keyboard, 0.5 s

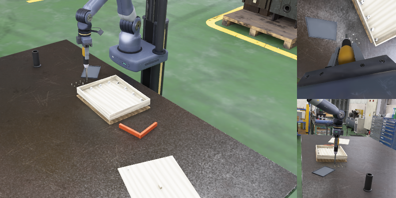R -296 889 1817, 0 100 0, 40 0 -92, 36. Base. Camera 1062, 3 54 84, 100 -5 0

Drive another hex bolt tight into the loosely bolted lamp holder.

> f5 x36
